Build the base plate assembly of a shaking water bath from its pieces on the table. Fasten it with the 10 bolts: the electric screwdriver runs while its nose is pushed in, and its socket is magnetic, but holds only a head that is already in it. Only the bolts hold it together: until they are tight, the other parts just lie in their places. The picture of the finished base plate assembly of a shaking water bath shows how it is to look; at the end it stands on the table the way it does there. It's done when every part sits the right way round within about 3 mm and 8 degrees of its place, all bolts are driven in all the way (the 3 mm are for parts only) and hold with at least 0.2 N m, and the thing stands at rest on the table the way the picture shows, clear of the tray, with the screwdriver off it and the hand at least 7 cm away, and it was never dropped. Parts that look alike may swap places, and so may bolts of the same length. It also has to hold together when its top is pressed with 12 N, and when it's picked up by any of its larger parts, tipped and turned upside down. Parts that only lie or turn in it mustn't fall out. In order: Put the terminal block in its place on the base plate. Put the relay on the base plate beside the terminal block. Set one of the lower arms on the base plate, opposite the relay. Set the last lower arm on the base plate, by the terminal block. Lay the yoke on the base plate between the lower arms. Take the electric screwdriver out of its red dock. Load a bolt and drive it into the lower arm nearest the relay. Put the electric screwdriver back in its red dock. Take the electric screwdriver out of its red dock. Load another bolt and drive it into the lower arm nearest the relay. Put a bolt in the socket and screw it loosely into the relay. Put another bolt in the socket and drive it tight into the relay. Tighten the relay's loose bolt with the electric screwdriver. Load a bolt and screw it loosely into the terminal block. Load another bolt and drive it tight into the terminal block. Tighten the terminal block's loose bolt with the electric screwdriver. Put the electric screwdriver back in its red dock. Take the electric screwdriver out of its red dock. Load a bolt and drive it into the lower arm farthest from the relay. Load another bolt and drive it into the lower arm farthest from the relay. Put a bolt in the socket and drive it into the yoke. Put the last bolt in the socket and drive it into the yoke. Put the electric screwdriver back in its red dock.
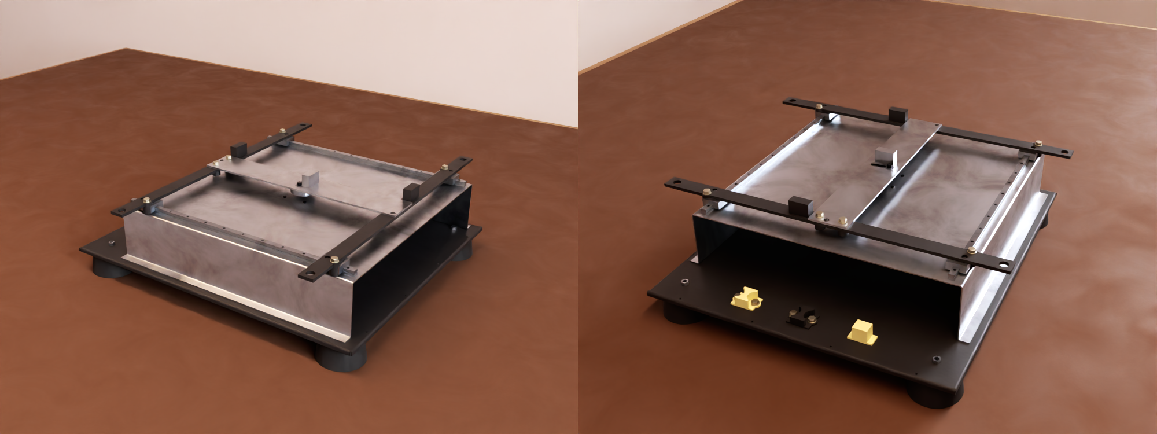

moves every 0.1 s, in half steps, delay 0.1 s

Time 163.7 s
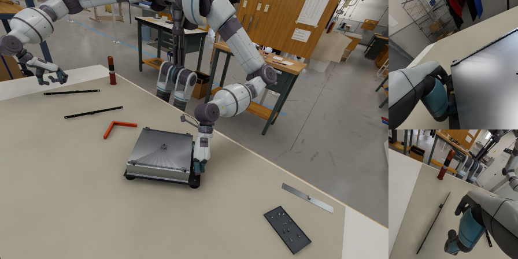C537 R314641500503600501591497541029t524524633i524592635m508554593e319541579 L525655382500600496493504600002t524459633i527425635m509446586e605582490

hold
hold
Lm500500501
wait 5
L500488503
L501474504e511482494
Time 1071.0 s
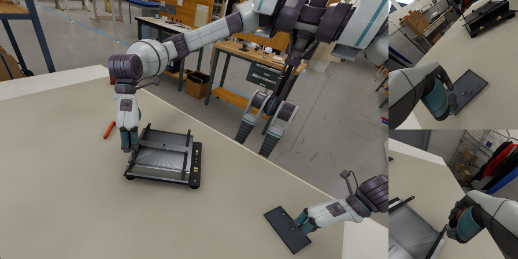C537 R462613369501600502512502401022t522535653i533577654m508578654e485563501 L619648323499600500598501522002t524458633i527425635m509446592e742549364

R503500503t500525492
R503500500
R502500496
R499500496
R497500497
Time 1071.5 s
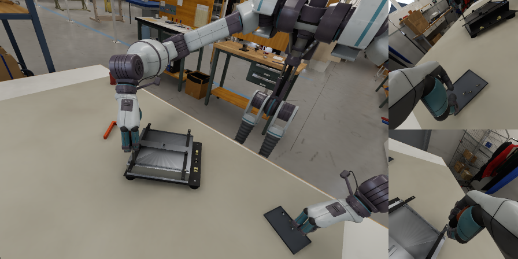C537 R462613369500600502512502401022t521535653i533577654m508578654e485564502 L619648323499600500598501522002t524458633i527425635m509446592e742549364

R497500500
R498500501
hold
R500500500
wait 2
Ri499490497
hold
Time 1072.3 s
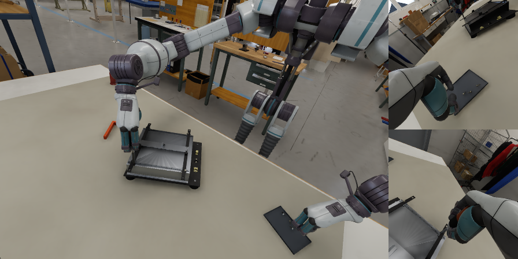C537 R462613369501600502512502401022t521535653i533577654m508578654e485564502 L619648323499600500598501522002t524458633i527425635m509446592e742549364

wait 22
Rt501526492
hold
hold
hold
hold
hold
hold
hold
hold
R501502502
hold
R501504502
R498506501
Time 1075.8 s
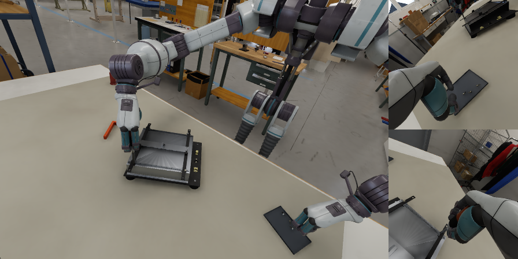C537 R462613369500600502512502401021t521535653i534577654m508578654e485564502 L619648323499600500598501522002t524458633i527425635m509446592e742549364

hold
R500506500
R500506500
R500508500
hold
hold
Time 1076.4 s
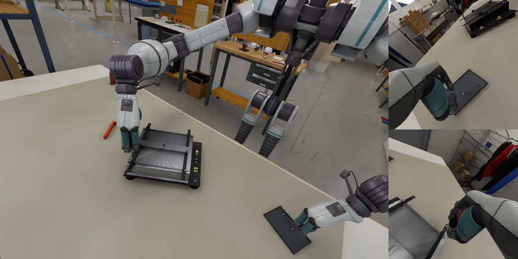C537 R462614369500600502512502401021t521535653i534577654m508578654e486564502 L619649323499600500598501522002t524458633i527425635m509446592e742549364

R500508500t502525492
hold
hold
hold
hold
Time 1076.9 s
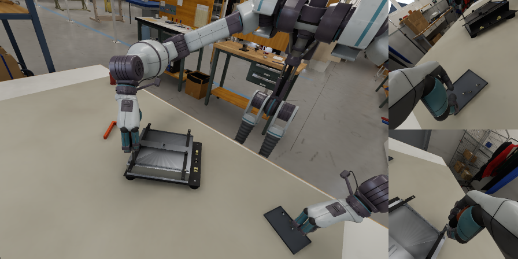C537 R462614369500600502512502401021t521535653i534577654m508578654e486564502 L619649323499600500598501522002t524458633i527425635m509446592e742549364

hold
hold
hold
hold
hold
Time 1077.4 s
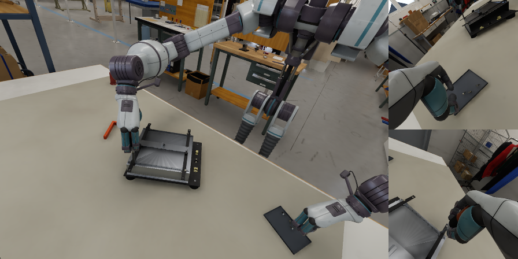C537 R462614369500600502512502401021t521535653i534577654m508578654e486564502 L619648323499600500598501522002t524458633i527425635m509446592e742549364

hold
hold
hold
hold
R500508500
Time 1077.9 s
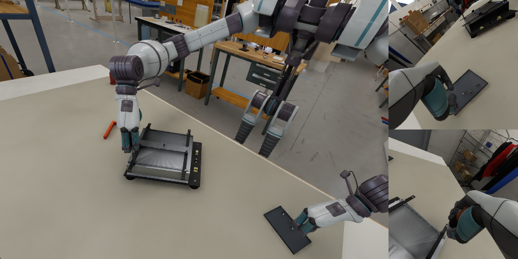C537 R462614369500600502512502401021t521535653i534577654m508578654e486564502 L619648323499600500598501522002t524458633i527425635m509446592e742549364

hold
R500510500
hold
hold
hold
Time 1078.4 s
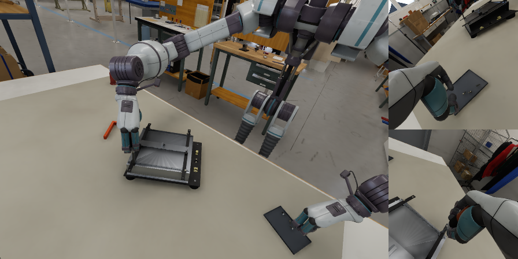C537 R462615369500600502512502401021t521535653i534577654m508578654e486564502 L619648323499600500598501522002t524458633i527425635m509446592e742549364

hold
R500508500
hold
hold
R500508500
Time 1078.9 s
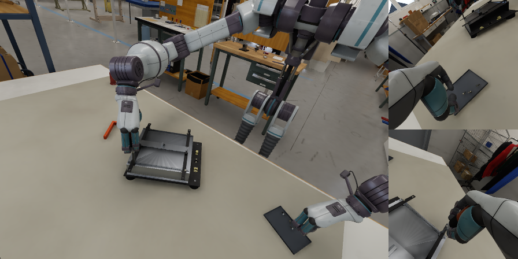C537 R462615369500600502512502401021t521535653i534577654m508578654e486564502 L619648323499600500598501522002t524458633i527425635m509446592e742549364

hold
hold
hold
hold
hold
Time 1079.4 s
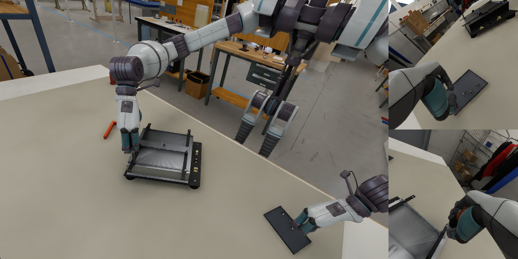C537 R462615369500600502512502401021t521535653i534577654m508578654e486564502 L619648323499600500598501522002t524458633i527425635m509446592e742549364

hold
R500508500i498490497
R498508501t506526492
Rt511526492i498493497m499485494
Rt508526492
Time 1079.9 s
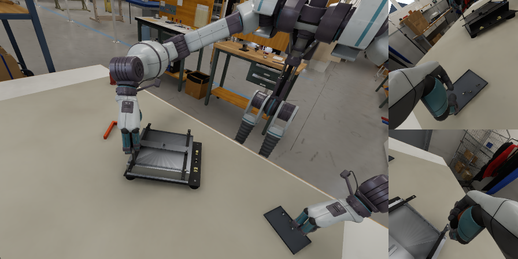C537 R463615369500600502513502401022t517535653i534575654m509579654e486564502 L619648323499600500598501522002t524458633i527425635m509446592e742549364

R498508501500500500500i498491497m500487495
Rt504526492
R501510502t503526492
Ri497489497
hold
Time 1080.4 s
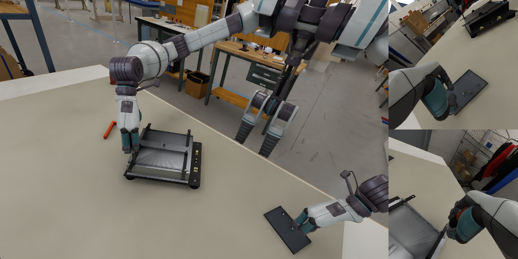C537 R462615369500600501513501401022t522535653i534577654m509578654e486564502 L619648323499600500598501522002t524458633i527425635m509446592e742549364

hold
R500510500
hold
hold
hold
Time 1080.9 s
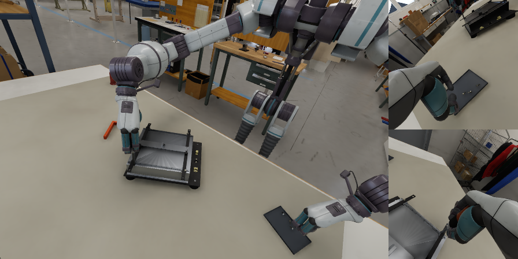C537 R462615369500600501513501401022t522535653i533577654m509578654e486564502 L619648323499600500598501522002t524458633i527425635m509446592e742549364

R500510500
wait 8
Rm499488495
hold
hold
hold
hold
hold
Rt502526492
hold
hold
Ri499489496
hold
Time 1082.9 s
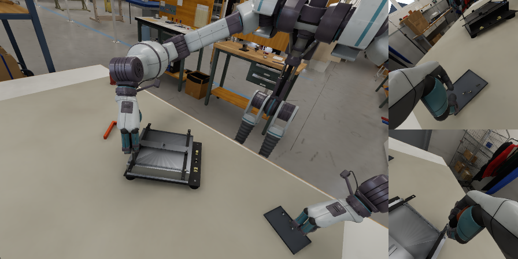C537 R462615369500600501513501401022t521535653i533577654m508578654e486564502 L619648323499600500598501522002t524458633i527425635m509446592e742549364

hold
Ri498490497
hold
hold
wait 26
L499496498e498490494
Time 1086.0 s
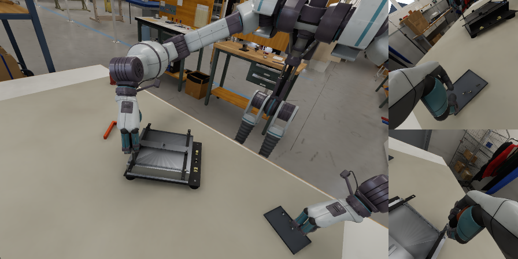C537 R462615369500600501513501401022t521535653i534576654m509578654e486564502 L619648323499600500598501522002t524458633i527425635m509446592e742549364

L497494497e497478487
Le495474484
L499502498500500500500e494476487
L499500498e494476487
Le494476487
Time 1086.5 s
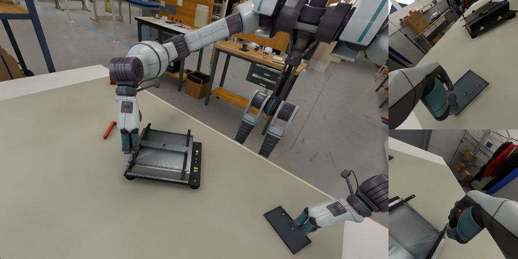C537 R462615369500600501513501401022t521535653i534576654m509578654e486564502 L619647322499600499598501522002t524458633i527425635m509446592e741544361

Le494478487
Le493478488
Le493478488
Le493478488
Rt503526492 Le493480488
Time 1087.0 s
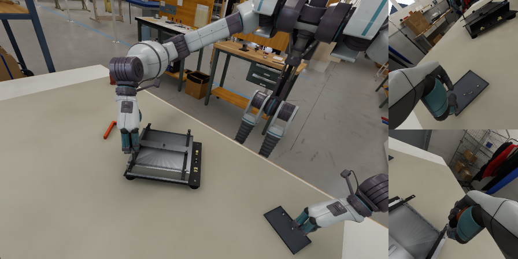C537 R462615369500600502513501401022t521535653i534576654m509578654e486564502 L619647323499600499597501522002t524458633i527425635m509446592e739538357

Le493480488
Le491480489
Le490480488
Le490478488
Le488480489
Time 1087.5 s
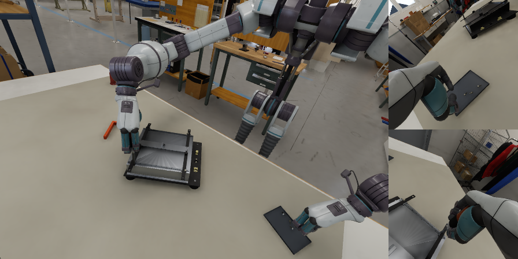C537 R462615369500600502513502401022t522535653i534577654m509578654e486564502 L619648323499600499597501522002t524458633i527425635m509446592e737532354

Le490480490
hold
hold
Rm500488496
hold
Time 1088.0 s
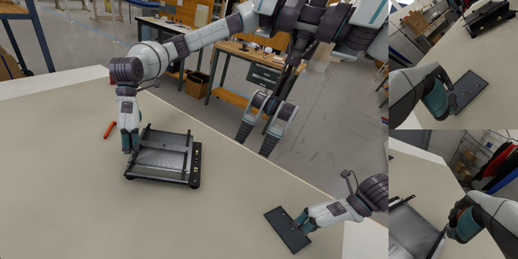C537 R462615369500600501513501401022t522535653i534577654m509578654e486564502 L619648323499600500597501522002t524458633i527425635m509446592e735529352

hold
Rt502526492
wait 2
R501506502 L498500501500508500500
R501502502 L497500503501516502500
R500500500 L496500501501524502500
R500498500 L495502504501530502500e488498492
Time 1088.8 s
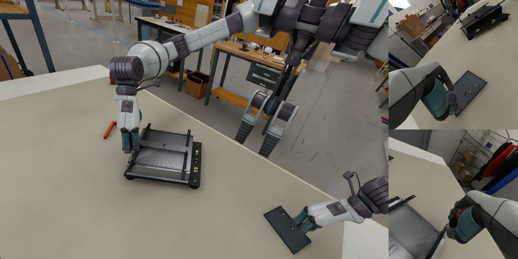C537 R462615369500600501513501401022t522535653i534577654m509578654e486564502 L619648323498600500599502514002t524458633i527425635m509446592e734528352

R500490500 L494500502501532504500
R500480500 L495500504501534504500
R500470500i497489496 L495500504503534503500
R501470502m499488495 L495500504503534503500
R503486503 L497504505503536503500
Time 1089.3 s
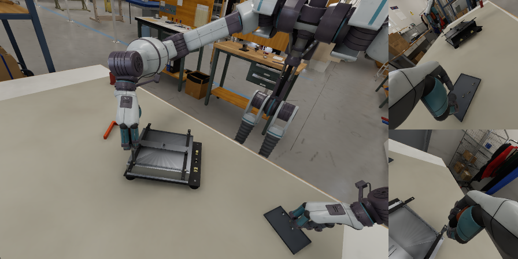C537 R462610369500600501513501401022t522535653i534577654m509578654e485563502 L617647324495600502598505483002t524458633i527425635m509446592e732531351

L494504505503536503500e477516490
L494502505501534502500
L495502504501534502500
R502498499 L495502504503534503500
L498502504501534502500
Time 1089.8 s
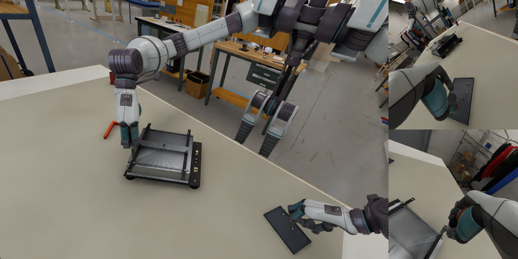C537 R462609369500600501513501401022t522535653i533577654m508578654e484562502 L615647325493600505587508452002t524458633i527425635m509446592e726536349

L497504505501536502500
L494502502501534502500
L495502504501530502500e466508489
L497502503501524502500
L497500503500514500500
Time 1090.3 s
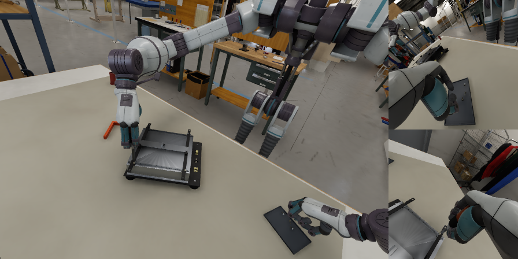C537 R462609369500600502513501401022t522535653i533577654m508578654e485562502 L614647326492599508568511427002t524458633i527425635m509446592e718540346

Rt501525492
hold
L500500500500500500500
hold
hold
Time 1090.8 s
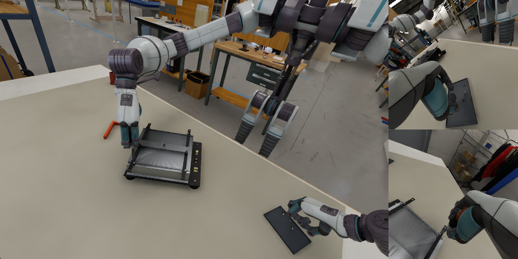C537 R462609369500600501513501401022t521535653i533577654m508578654e485562502 L614647326492599508565511425002t524458633i527425635m509446592e716540346

L500500500
hold
hold
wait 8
L502500499500494500500
L503500497499486498500
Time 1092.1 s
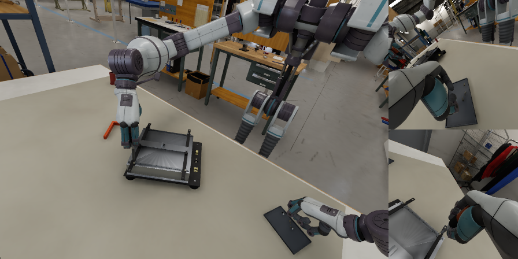C537 R462609369500600502513501401022t521535653i533577654m508578654e485562502 L614647326492599508565511425002t524458633i527425635m509446592e716541346

L505500496497478497500
Rt501525492 L503498495499470496500
L505498493497466497500
L505500493497464497500e529480507
L505500493497464497500
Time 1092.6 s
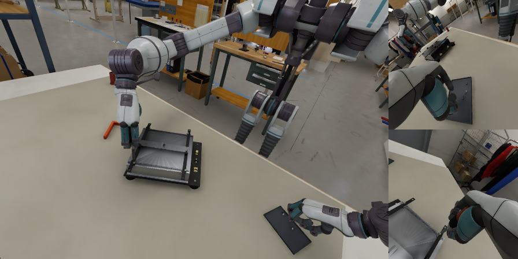C537 R462609369500600502513501401022t521535653i533577654m508578654e485562502 L615648325494600505583507444002t524458633i527425635m509446592e721539348

L504500492497466497500
L505500493496466495500
L505500493496464495500
L505498493496468498500
L505500496496476498500
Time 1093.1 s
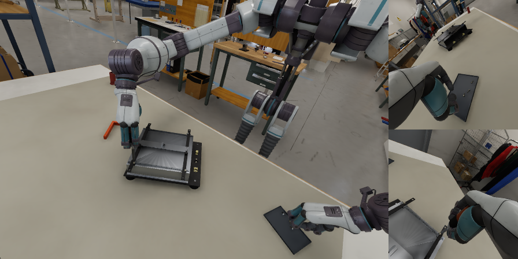C537 R462609369500600502513501401022t521535653i533577654m508578654e485562502 L616648322498600501597502474002t524458633i527425635m509446592e727534349

L502500499499484498500
hold
hold
Rt500525492
hold
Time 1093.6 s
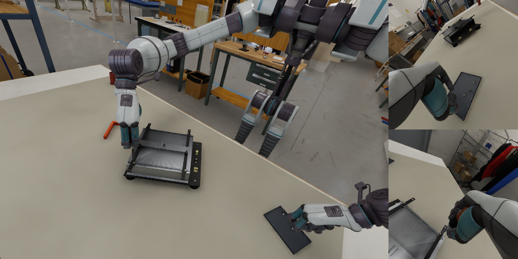C537 R462609369500600502513502401022t521535653i533577654m508578654e485562502 L616648322499600500599501484002t524458633i527425635m509446592e729532350

hold
Rt501525492
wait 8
Ri499490497
hold
hold
L500506503500492500500
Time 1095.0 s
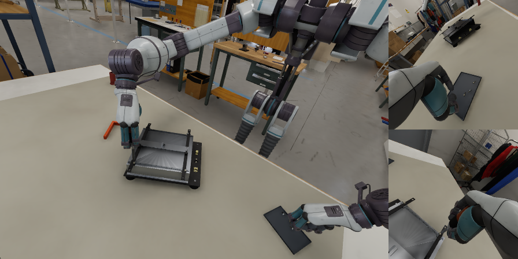C537 R462609369500600502513502401022t521535653i534577654m508578654e485562502 L616648322499600500599501484002t524458633i527425635m509446592e729532350

L501514507500482500500e500490497
L500522513499474498500
L497524515497468500500
L497522518498470501500
L498520517501472502500e505510506
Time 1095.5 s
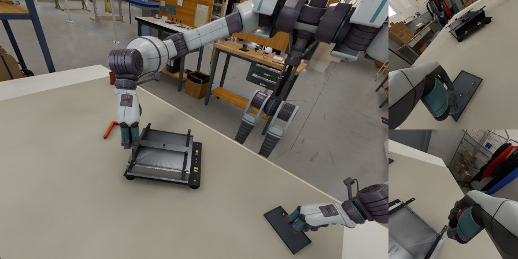C537 R462609369500600502513502401022t521535653i534577654m508578654e485562502 L616652324500600500600500502002t524458633i527425635m509446592e728529349

L500522513500474500500
L501528507498482501500
L499530506498490501500
L498520501
L499510498
